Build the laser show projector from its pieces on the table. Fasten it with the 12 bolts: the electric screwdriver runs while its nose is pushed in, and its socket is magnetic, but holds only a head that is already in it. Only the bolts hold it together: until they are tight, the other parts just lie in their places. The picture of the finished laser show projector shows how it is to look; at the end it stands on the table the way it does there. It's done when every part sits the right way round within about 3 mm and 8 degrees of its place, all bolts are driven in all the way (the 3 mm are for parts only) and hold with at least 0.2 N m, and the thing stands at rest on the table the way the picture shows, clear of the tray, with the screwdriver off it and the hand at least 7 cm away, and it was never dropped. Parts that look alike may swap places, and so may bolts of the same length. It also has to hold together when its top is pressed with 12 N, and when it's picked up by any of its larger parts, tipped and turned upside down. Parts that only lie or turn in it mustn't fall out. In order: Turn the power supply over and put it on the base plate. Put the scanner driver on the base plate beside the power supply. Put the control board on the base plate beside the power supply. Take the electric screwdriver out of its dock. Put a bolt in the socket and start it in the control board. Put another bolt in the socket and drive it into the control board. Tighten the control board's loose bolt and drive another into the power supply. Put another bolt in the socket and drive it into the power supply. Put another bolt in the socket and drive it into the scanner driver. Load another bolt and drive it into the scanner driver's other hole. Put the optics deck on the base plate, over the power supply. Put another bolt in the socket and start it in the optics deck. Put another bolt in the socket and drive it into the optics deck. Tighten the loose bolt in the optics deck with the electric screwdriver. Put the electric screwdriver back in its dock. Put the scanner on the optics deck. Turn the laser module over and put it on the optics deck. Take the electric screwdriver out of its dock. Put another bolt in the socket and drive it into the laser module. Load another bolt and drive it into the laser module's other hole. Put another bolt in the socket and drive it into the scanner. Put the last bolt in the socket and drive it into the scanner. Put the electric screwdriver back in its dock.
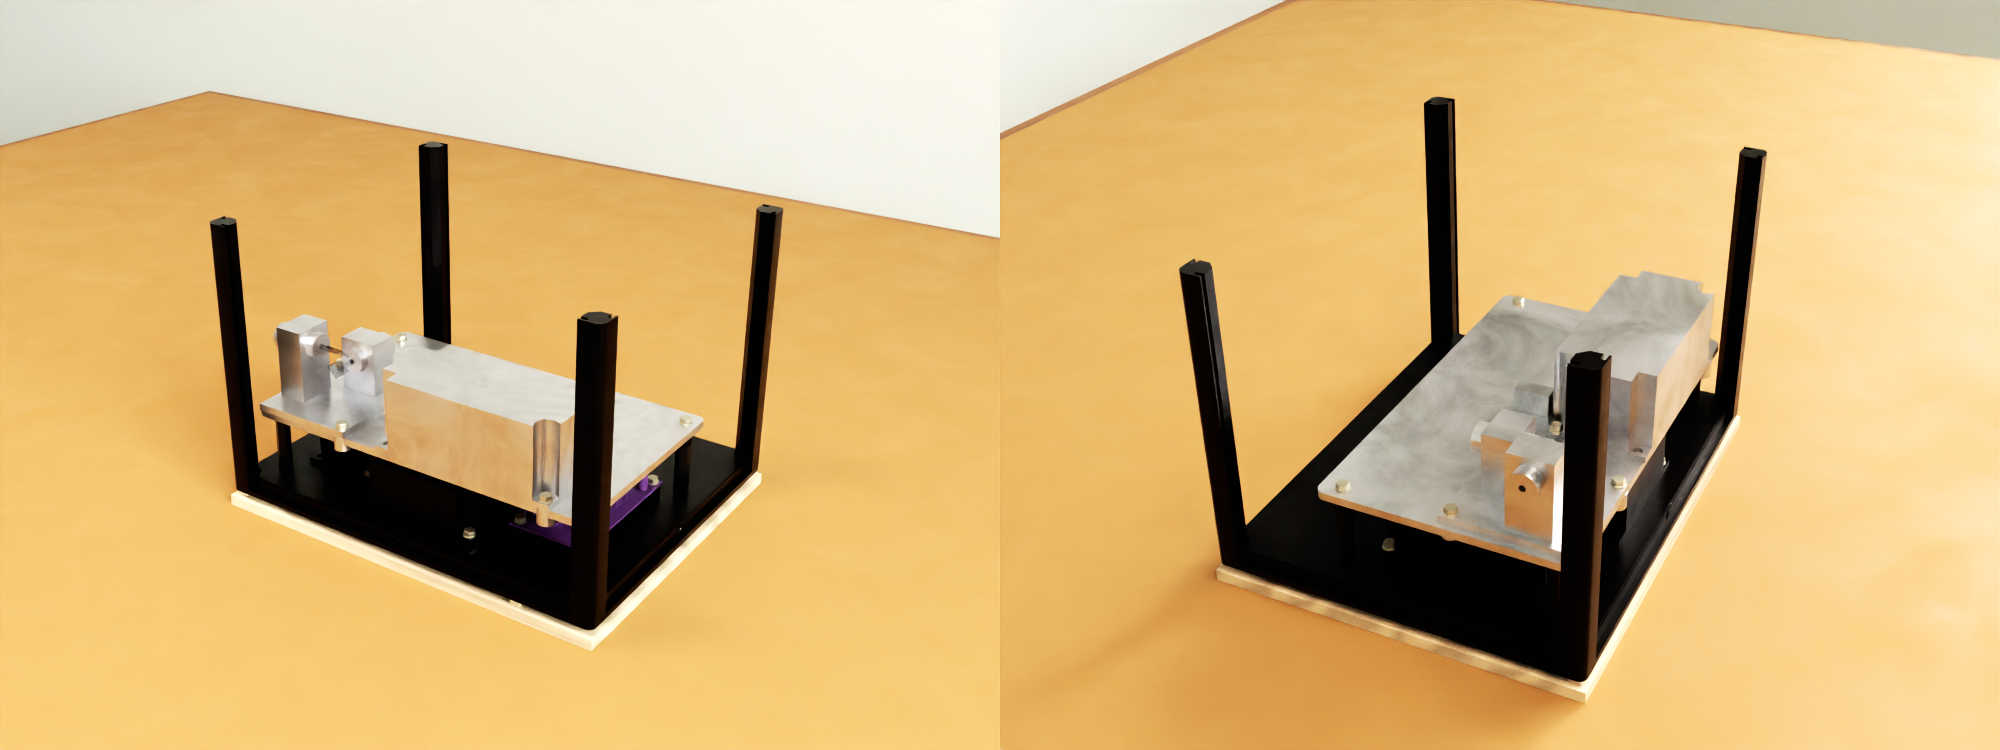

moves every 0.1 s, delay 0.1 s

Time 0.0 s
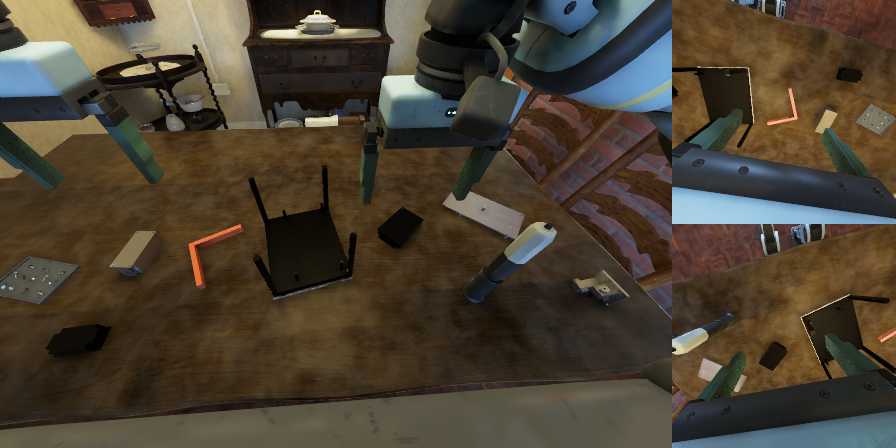C549 R527552303499600501400499495110e597527295 L430547304500600500400500493110e381495245

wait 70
R500495500e497502502 L500495500e503490496
R500488500 L500488499e506478493
R500480499501500500500e494493501 L500480499501500500500e508470491
R500475499e495486500 L500474499e508465492
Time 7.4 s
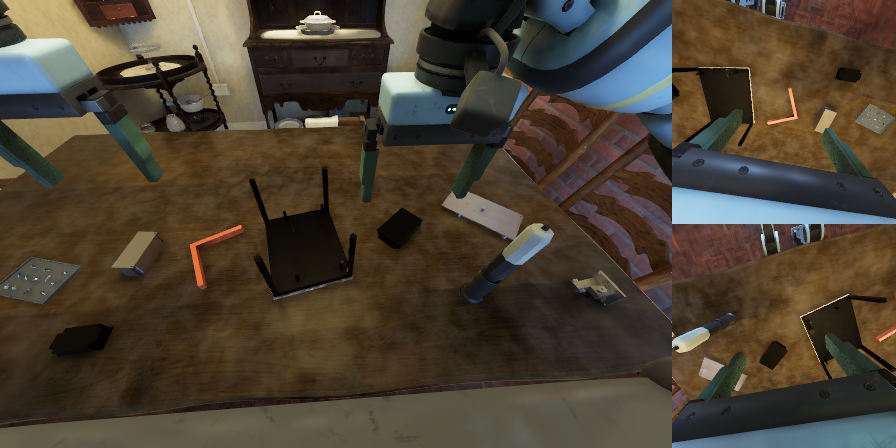C549 R526552303499600501400499495110e596529296 L430547304500600500400500493110e383493244

R500471499e498475496 L500470500e508461493
R500468500e500467493 L500467500501500500500e508457493
R500467500501500500500e500467492 L500467499e507456494
R500468499e499468491 L500469499e505456496
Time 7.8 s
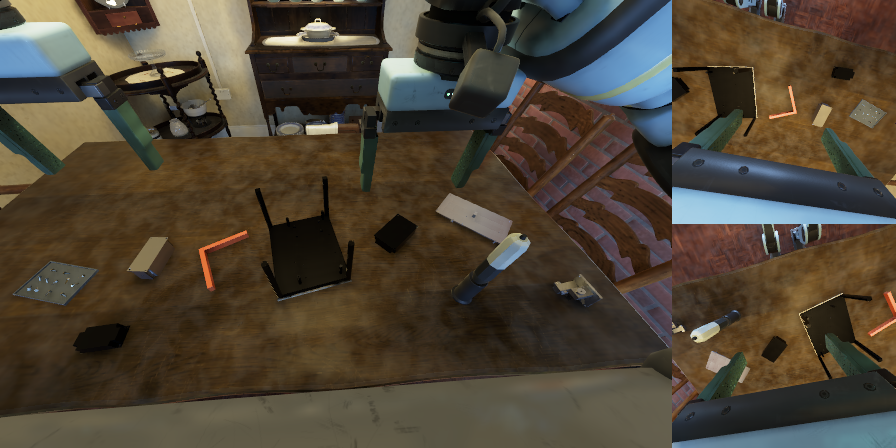C549 R526550306499600502400499495110e595529298 L430544307500600501400500493110e387487243

R500473499500500500500e499472490 L500473500e504458499
R500480500e499478490 L500479501e502463501
R500487501499500500500e498486491 L500487501499500500500e500471504
R500496502 L500497502e498482506
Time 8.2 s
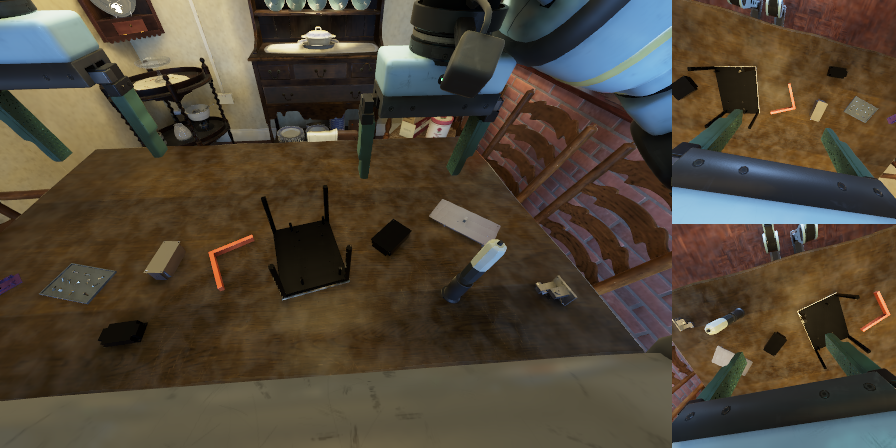C549 R526549312499600502400499495110e594528301 L429544313500600501400500493110e391485246

R500502502499500500500e499502496 L500503502499500500500
R500503501499500500500
hold
hold
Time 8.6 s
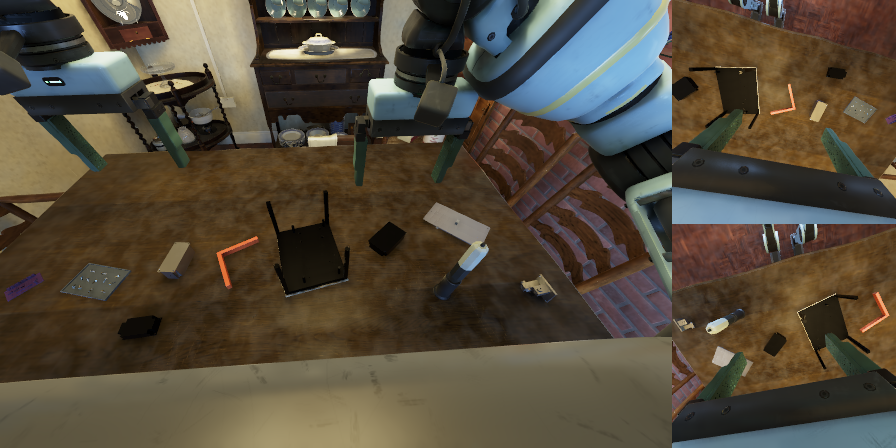C549 R525558318499600500400499495110e593537304 L429552319500600499400500493110e391488253

L500497499
hold
hold
hold
